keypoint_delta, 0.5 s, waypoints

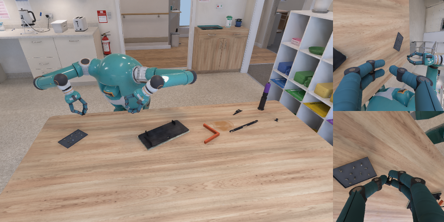R -536 695 1048, 29 96 2, 70 -23 68, 4, tips 0 -11 145, 12 9 146, -12 11 146. L -216 599 944, -72 70 3, -69 -71 13, 8, tips 0 10 138, 12 -15 142, -12 -15 142. Base. Camera 1586, 0 55 84, 100 0 0

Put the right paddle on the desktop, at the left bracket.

R528475455551482500521489506t500504498i500498499m500495498 L447553508461421498436418505t500499504i500506502m500506502 B500500500
